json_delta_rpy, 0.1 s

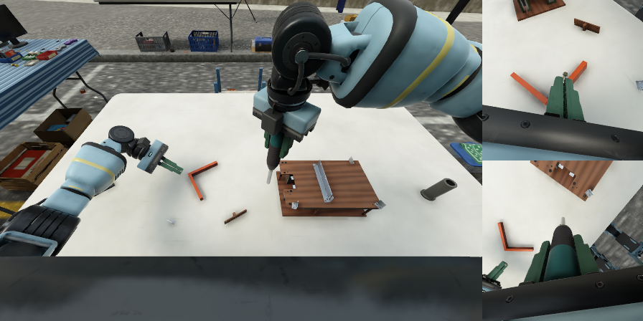R 422 -80 321, 3 -3 -100, -71 -71 0, 32. L 518 227 93, -22 -81 -54, -84 44 -32, 2. Base. Camera 156 0 610, 62 0 -78, 0 -100 0

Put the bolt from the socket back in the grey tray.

{"right": {"grip": 0.00}, "left": {"position": {"x": -0.6, "y": 21.2, "z": -1.4}, "rotation": {"roll": 2.8, "pitch": -3.6, "yaw": -1.9}, "grip": 0.00}}
